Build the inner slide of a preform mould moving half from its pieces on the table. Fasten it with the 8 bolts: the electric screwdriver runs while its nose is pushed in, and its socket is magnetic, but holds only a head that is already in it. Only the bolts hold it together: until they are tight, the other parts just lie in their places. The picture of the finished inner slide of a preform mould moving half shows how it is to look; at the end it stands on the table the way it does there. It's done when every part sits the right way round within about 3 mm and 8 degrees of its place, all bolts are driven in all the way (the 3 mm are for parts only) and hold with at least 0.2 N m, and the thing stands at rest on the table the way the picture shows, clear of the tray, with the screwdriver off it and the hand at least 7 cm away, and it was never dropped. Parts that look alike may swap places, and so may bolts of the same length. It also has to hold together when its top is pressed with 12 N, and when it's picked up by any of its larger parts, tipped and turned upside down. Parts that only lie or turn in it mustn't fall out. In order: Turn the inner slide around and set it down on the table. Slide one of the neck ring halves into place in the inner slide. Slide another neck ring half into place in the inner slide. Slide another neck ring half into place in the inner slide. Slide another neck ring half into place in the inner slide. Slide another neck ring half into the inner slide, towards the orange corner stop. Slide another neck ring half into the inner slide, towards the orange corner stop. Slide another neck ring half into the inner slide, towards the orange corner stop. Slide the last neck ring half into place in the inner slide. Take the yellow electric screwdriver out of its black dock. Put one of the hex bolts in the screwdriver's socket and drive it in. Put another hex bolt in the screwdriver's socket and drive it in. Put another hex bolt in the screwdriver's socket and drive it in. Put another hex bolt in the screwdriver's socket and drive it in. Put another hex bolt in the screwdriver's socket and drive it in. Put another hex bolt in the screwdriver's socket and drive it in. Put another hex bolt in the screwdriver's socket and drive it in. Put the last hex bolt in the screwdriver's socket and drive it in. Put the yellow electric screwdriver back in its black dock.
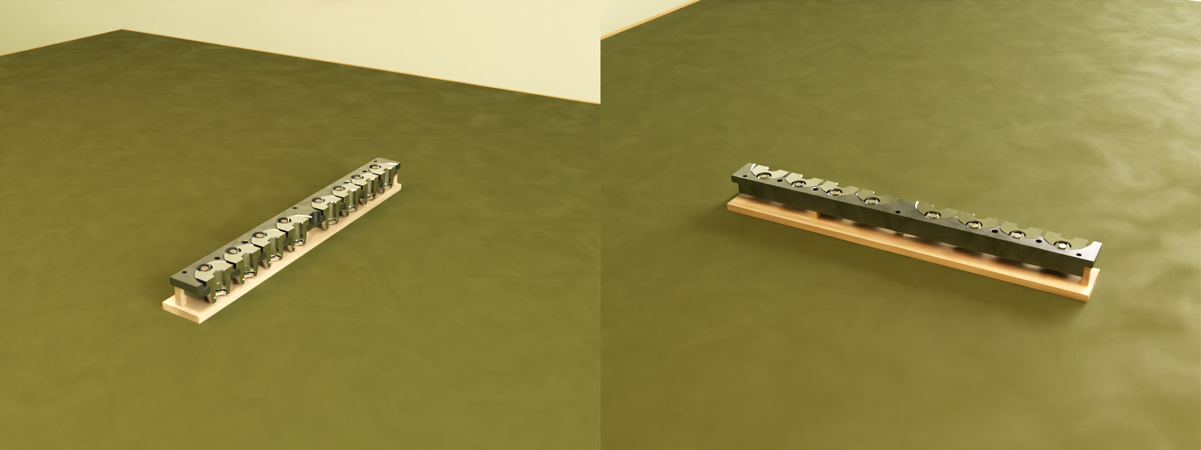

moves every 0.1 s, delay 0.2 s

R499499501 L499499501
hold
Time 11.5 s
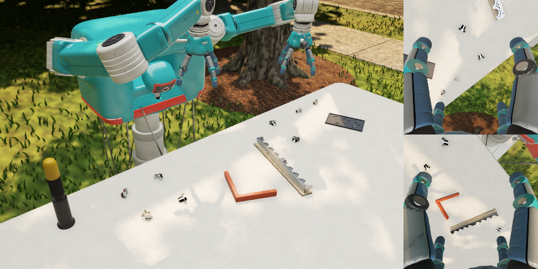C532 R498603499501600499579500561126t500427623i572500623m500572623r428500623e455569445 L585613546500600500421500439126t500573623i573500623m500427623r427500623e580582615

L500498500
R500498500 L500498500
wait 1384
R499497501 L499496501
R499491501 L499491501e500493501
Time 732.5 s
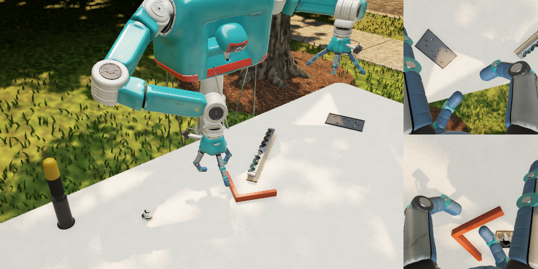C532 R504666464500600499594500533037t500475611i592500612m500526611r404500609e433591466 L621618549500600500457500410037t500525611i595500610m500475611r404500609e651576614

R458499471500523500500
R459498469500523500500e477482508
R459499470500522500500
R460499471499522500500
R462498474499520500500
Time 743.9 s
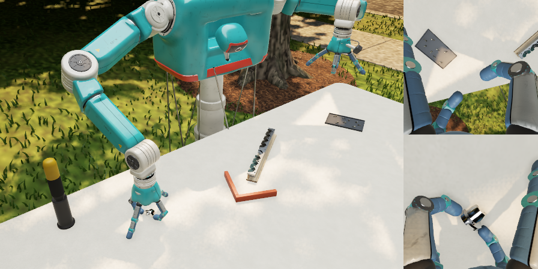C532 R463684434500600499589500454035t500476611i594500611m500524611r408500613e418590474 L621618549501600500457500410037t500525611i595500610m500475611r404500609e651576614

Rt500504500m500495500
Rt500500499m500499499
Rt500500499i498500501m500497498r501500501
Ri497500503r502500502
Rt500502499i496500504m500496499r503500502
Ri496500503m500497499r503500502
Ri498500502
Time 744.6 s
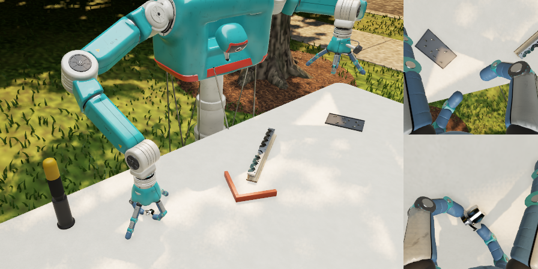C532 R462684434500600500589500454028t500478611i594500610m500520611r405500610e418590474 L621618549501600500457500410037t500525611i595500610m500475611r404500609e651576614

Ri499500501r504500503
Ri497500502
R500495501i499500501
R500488501
R500478501i499500501
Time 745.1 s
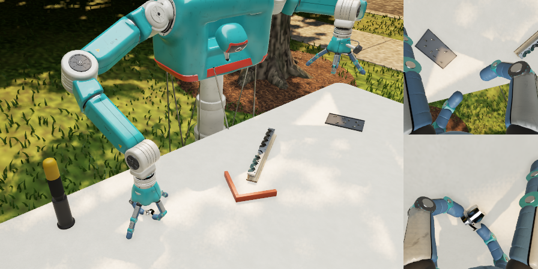C532 R463683434500600500589500454028t500479611i591500613m500520611r410500613e417590474 L621618549501600500457500410037t500525611i595500610m500475611r404500609e651576614

R500469501i500500499
R502467502500501500500r501500501
R505471503500502500500
R509479508500505500500e499486498
R514487514500508500500
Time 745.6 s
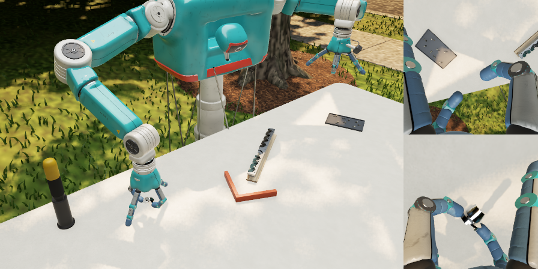C532 R463670435500600499588500453028t500479611i589500615m500520611r411500614e414581474 L621618549501600500457500410037t500525611i595500610m500475611r404500609e651576614

R521493522500512500500
R528496530500515500500
R533498534500517500500
R536498536500519500500
R537498536500519500500
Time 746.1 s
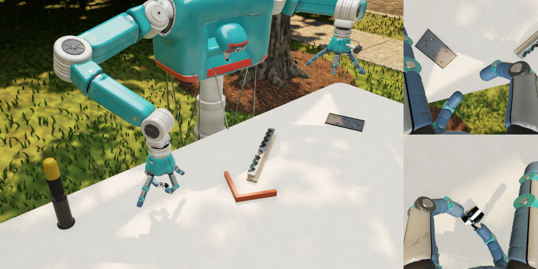C532 R476667447500600499575500434028t500479611i588500615m500520611r412500615e416582473 L621618549501600500457500410037t500525611i595500610m500475611r404500609e651577614

R536497536500519500500
R535498536501520500500
R535499535501520500500
R535500535500519499500
R535500536500519499500
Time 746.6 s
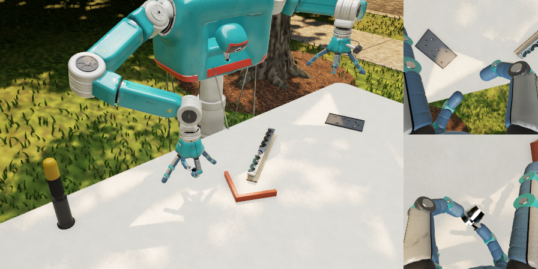C532 R496666467499600500546500411028t500479611i588500615m500520611r412500615e427593470 L621618549501600500457500410037t500525611i595500610m500475611r404500609e651577614

R535500537500519500500
R535500536500519500500
R536500536500520500500e539525503
R535499536500519500500
R535499536500519500500
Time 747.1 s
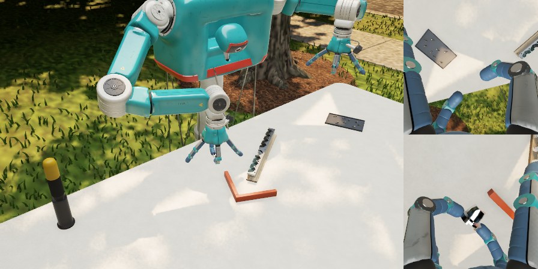C532 R515667486500600500512500401028t500479611i588500615m500520611r412500615e445608470 L621618549501600500457500410037t500525611i595500610m500475611r404500609e651576614

R534499536500519500500
R534498535500519500500
R532498533500518500500
R529499529500515500500
R525501525500513500500
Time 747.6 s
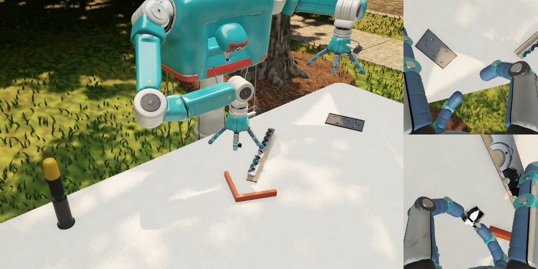C532 R534667505500600500477500403028t500479611i588500615m500520611r412500615e467620478 L621618549501600500457500410037t500525611i595500610m500475611r404500609e651576614

R521506518500510499500
R516514511500506499500
R512518505499504500500e510504508
R508518501
R506514499
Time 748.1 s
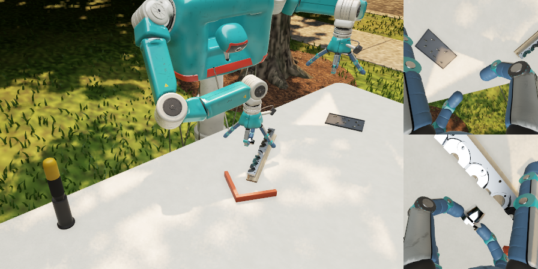C532 R545673513499600500461499408028t500479611i588500615m500520611r412500615e478626485 L621618549501600500457500410037t500525611i595500610m500475611r404500609e651576614

R503510499
R501505500m500497498
hold
R500499501
Rm500497499
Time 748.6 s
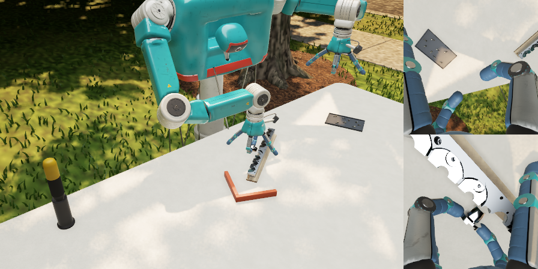C532 R547679512500600499461499408028t500479611i588500615m500520611r412500615e479627487 L621618549501600500457500410037t500525611i595500610m500475611r404500609e651576614

hold
hold
hold
hold
hold
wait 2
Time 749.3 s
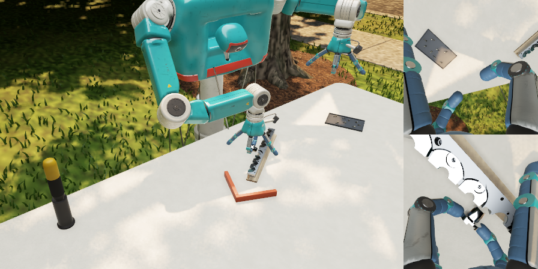C532 R547679513500600499461499408028t500479611i588500615m500520611r412500615e479627487 L621618549501600500457500410037t500525611i595500610m500475611r404500609e651576614

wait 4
R501500500
R502504499501499500500
R503502500
R503497500
R503493500
R502492499
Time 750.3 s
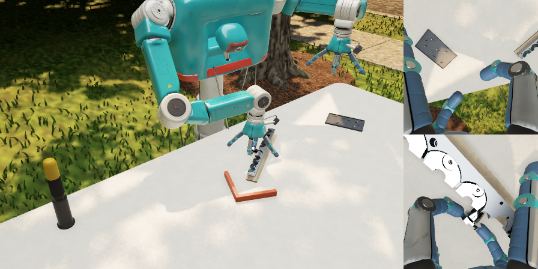C532 R548680512499600500462500408028t500479611i588500615m500520611r412500615e480627487 L621618549501600500457500410037t500525611i595500610m500475611r404500609e651576614

R502491499
R503491499
R504492500
R504493499
R504495499
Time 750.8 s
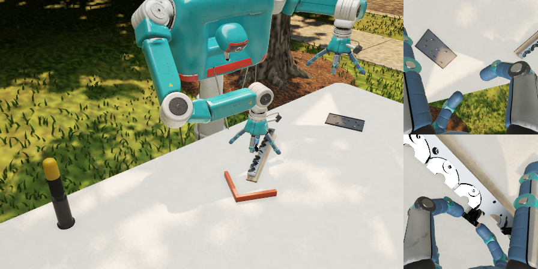C532 R549677512500600500462500408028t500479611i588500615m500520611r412500615e481625487 L621618549501600500457500410037t500525611i595500610m500475611r404500609e651576614

R505496498
R505497498
R505499498
hold
R501499500t500502499
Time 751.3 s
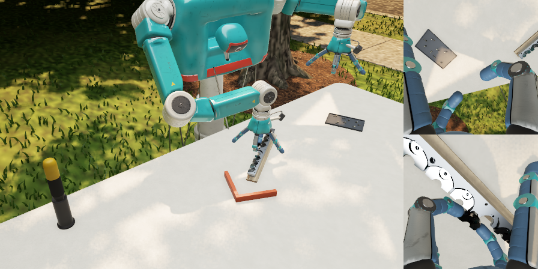C532 R552676511499600500462500408027t500479611i588500615m500519611r412500615e484625487 L621618549501600500457500410037t500525611i595500610m500475611r404500609e651576614

R498499501
R493499504t500502499
R490501505
R491504504
R494505503
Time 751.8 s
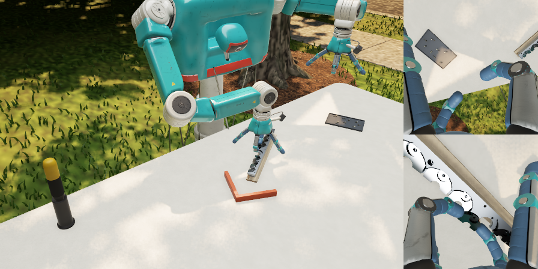C532 R551676511500600500462500408026t500479611i588500615m500519611r412500615e482625487 L621618549500600500457500410037t500525611i595500610m500475611r404500609e651576614

R497505502
R499503501
hold
hold
hold
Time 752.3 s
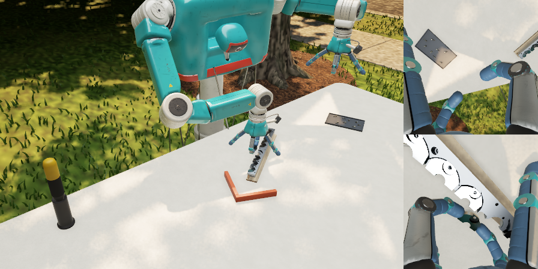C532 R549679512500600500462500408026t500479611i588500615m500519611r412500615e480627487 L621618549501600500457500410037t500525611i595500610m500475611r404500609e651576614

R500498500
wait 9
R500500500
R500502500
R500502500
R500501500m500497498
R501500500
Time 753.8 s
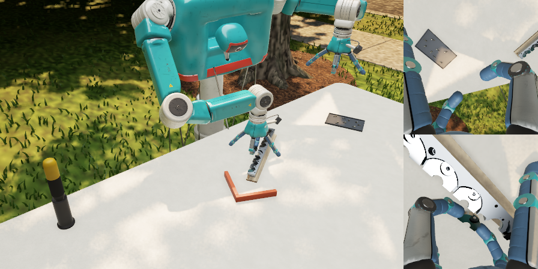C532 R549680512499600500462500408026t500479611i588500615m500519611r412500615e480627488 L621618549501600500457500410037t500525611i595500610m500475611r404500609e651576614

R501499500
hold
Rt500501500i502500498m500498500
Rt500501500i501500500m500499500
Rt500499500m500501500
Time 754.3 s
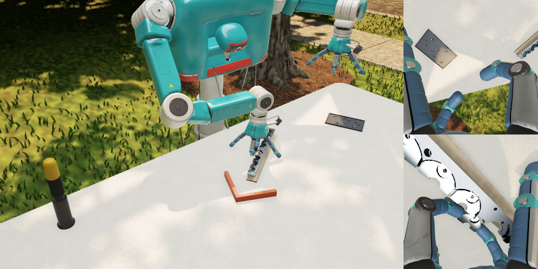C532 R550681512499600500462500408026t500479611i588500615m500519611r412500615e481627488 L621618549501600500457500410037t500525611i595500610m500475611r404500609e651576614

Rt500497500i501500499m500503500
Rt500496500m500504500
Ri499500501
Ri502500499m500503500r497500498
Ri505500496r495500496
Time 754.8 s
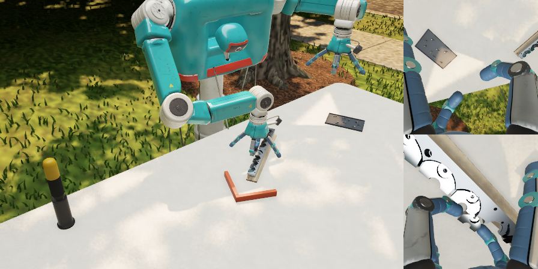C532 R550681512500600500462500408034t500476611i588500615m500523611r412500615e481627488 L621618549501600500457500410037t500525611i595500610m500475611r404500609e651576614

Ri506500495r494500495
Ri504500497m500501500
hold
R498497501i503500497
R497495502i503500497
R497495501i503500497
R498496501
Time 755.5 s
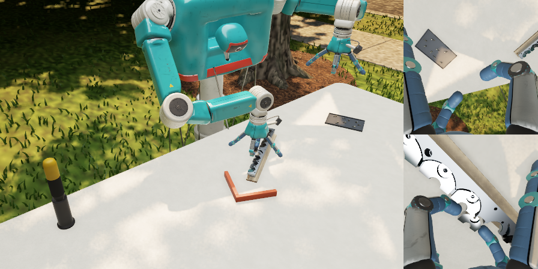C532 R549680512500600500462500408036t500475611i593500611m500524611r408500612e480627488 L621618549501600500457500410037t500525611i595500610m500475611r404500609e651576614

hold
Ri501500499
Rr497500497
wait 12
Rt500501500
hold
R500498500499499500500
hold
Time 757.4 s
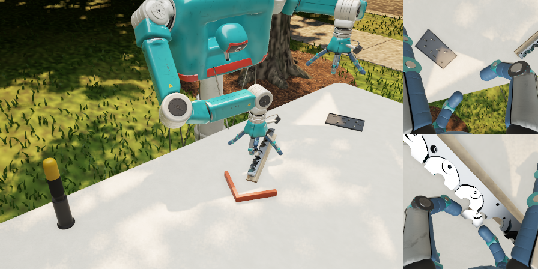C532 R549679512500600500462500408035t500476611i596500608m500525611r409500613e480627487 L621618549501600500457500410037t500525611i595500610m500475611r404500609e651576614

hold
R500498500t500501500m500498500r495500496
Rt500505500m500495500
hold
R500498501t500504500m500495500
Rt500498500m500495500
